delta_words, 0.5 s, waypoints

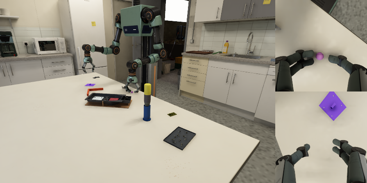R -504 348 1550, 0 100 0, -77 0 -63, 60, tips 0 -39 145, 12 38 147, -12 39 147. L -44 456 1205, 0 100 1, 93 1 -36, 33, tips 0 26 129, 12 -24 130, -12 -25 131. Base. Camera 1221, 0 35 94, 100 0 0

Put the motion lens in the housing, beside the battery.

R right 0 open 1t500500500i500500500m500500500 L right 0 close 16t500493500i500510500m500510500 B500500500
